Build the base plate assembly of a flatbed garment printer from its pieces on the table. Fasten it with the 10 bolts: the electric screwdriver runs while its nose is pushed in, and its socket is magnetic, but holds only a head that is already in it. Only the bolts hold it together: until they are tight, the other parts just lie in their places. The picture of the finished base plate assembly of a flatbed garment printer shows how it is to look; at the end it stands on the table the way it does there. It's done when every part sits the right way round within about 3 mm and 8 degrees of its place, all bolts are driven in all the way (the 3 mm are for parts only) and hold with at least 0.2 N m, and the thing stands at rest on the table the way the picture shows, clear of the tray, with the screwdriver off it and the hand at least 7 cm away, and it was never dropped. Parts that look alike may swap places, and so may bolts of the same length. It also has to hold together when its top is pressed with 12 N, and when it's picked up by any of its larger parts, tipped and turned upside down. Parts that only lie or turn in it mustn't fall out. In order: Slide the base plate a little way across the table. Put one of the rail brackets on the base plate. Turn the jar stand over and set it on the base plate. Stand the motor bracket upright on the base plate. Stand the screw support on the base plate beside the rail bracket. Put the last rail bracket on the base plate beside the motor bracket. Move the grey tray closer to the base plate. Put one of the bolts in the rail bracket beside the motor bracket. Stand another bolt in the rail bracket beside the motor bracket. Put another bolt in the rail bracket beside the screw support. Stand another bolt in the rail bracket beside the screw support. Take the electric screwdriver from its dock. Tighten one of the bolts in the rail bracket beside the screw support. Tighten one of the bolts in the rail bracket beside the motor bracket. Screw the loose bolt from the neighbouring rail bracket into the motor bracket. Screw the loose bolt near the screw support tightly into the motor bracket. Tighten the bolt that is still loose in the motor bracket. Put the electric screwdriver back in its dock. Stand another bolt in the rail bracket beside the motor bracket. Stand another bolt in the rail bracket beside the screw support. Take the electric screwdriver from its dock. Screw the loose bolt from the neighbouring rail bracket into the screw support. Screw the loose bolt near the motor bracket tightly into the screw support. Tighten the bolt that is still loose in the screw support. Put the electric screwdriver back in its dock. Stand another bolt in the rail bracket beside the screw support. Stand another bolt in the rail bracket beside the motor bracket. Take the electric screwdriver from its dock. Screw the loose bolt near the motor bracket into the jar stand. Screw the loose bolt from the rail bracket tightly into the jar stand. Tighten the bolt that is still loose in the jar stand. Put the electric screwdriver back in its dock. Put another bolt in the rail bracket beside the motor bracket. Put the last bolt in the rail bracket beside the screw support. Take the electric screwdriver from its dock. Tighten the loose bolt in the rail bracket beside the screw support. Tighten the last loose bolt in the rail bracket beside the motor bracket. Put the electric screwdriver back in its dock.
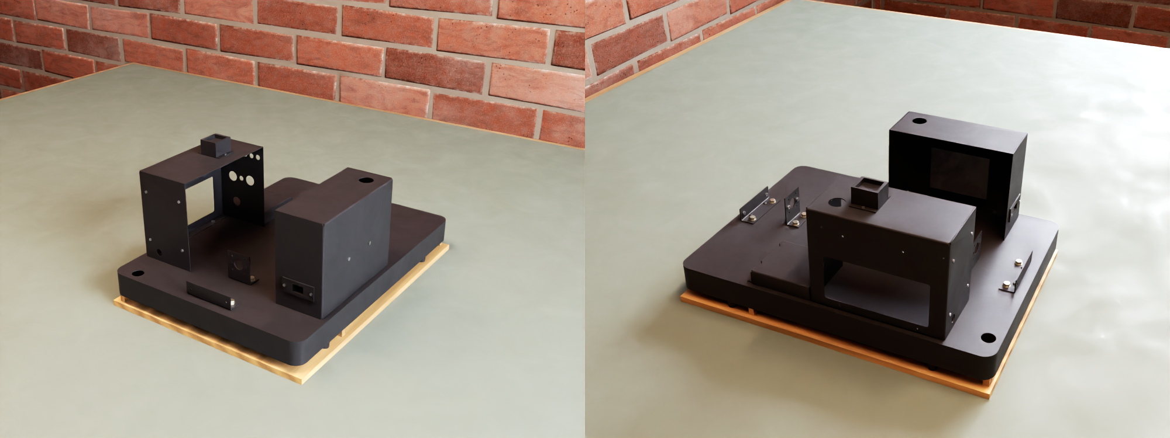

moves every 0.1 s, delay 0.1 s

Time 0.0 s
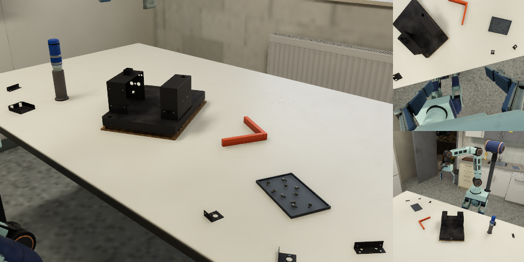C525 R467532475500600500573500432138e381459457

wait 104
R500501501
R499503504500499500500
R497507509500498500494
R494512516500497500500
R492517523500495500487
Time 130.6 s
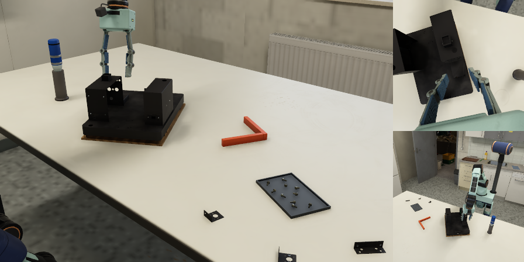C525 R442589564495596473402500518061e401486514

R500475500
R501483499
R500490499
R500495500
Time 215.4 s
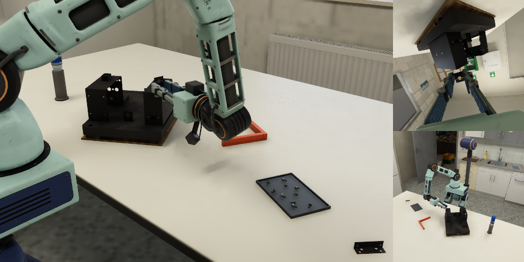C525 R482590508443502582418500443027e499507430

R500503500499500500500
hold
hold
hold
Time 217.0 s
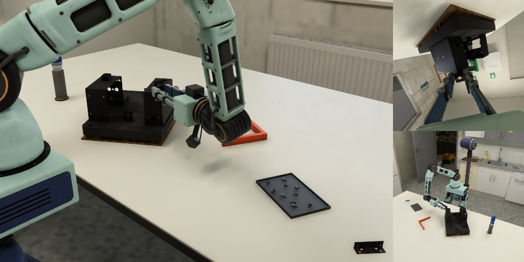C525 R483592508443503582418500443027e500508430

hold
R500500500500500500490
R500500500500500500515
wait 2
R500500500500500500490
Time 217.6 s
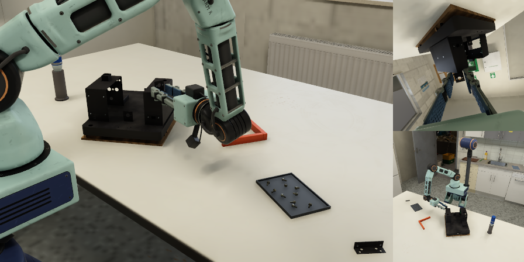C525 R482592508443503582418500443042e500508430

hold
hold
hold
hold
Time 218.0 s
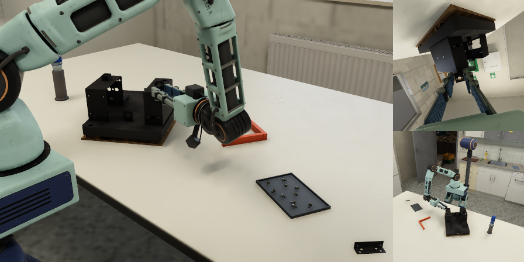C525 R483592508443503582418500443028e500508430

hold
R500500500500500500510
hold
hold
hold
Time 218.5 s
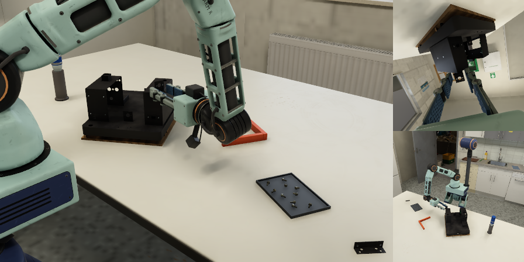C525 R483592508443503582418500443038e500508430

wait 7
R500498500
R500497500
R500497500
hold
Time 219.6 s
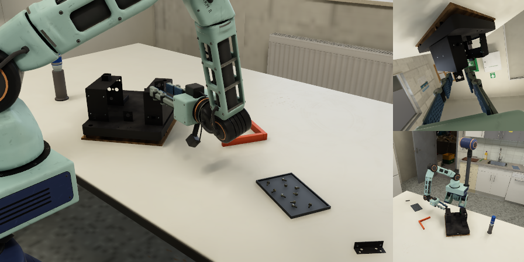C525 R483591508443503582418500443038e500507430

hold
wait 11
R500498500
R500494500
R500488500
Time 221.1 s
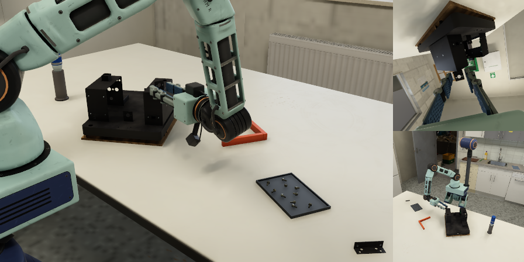C525 R482589508443503582418499443038e499506430

R499482500499499499503
R500479499497496497500
R501480499495493496493
R502485499492488493500
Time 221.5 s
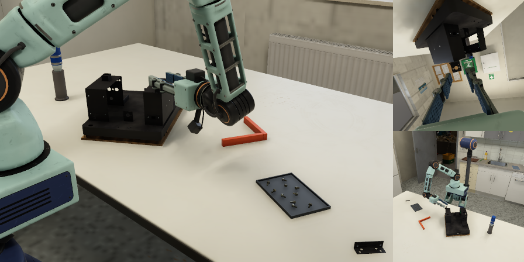C525 R483581508437511577422500437034e494497429

R504491498488483489494
R505494499487480486500
R504496499487479485500
R504497500488479483500
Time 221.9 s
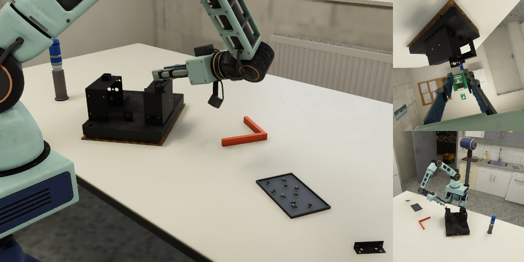C525 R485578507424535555442500419032e486491436

R504498500489479481495
R503498501490478480500
R502498501492478480500
R502498501494478480500
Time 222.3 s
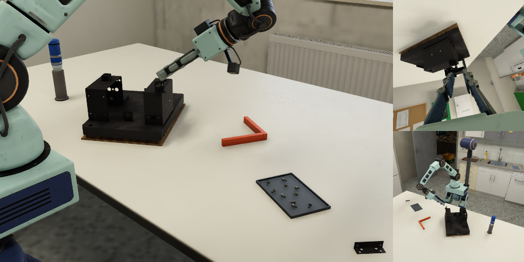C525 R486577508428566519475500403027e478489445

R502497500496478479495
R501497501498478478500
R500498500499479478500
R499498500501479478500
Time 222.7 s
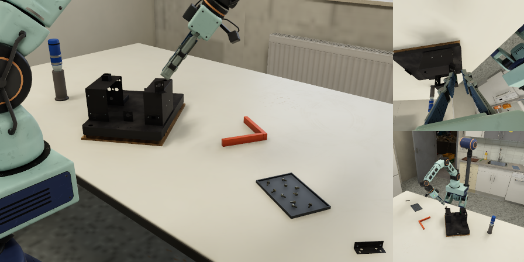C525 R487576508451587496508500400022e468483450

R499498499503478478495
R499497498504478479500
R499498498506478480500
R498498499507480482500
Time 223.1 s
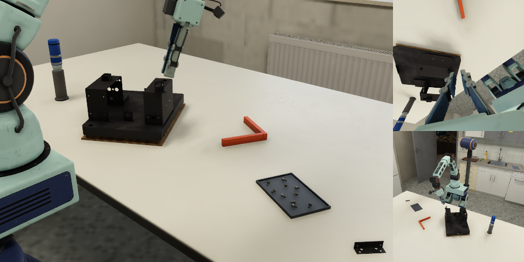C525 R486575507479597492537500407017e454474447

R498498498507483484500
R499499498506487488500
R499499499505490492503
R500499499503495496500
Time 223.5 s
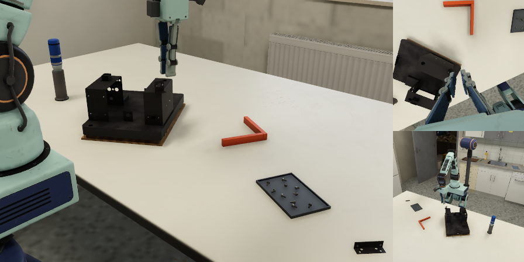C525 R486574507500600500556500417021e445467439

R500500500501498499497
R500500500
hold
hold
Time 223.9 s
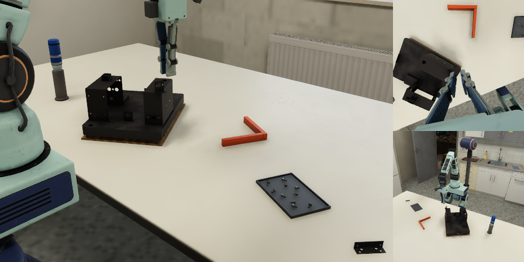C525 R486574507500600500557500418015e445467439

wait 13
R499501501
R497502503
R495504506
R493506511
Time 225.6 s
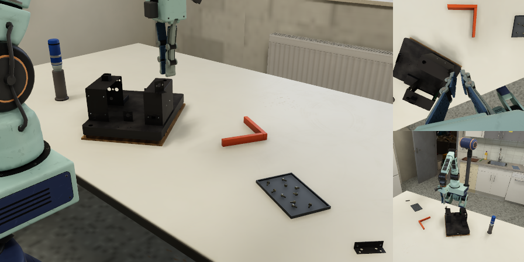C525 R485575508500600500557500418015e445467440

R492508513
R491511513
R492513511
R495512507
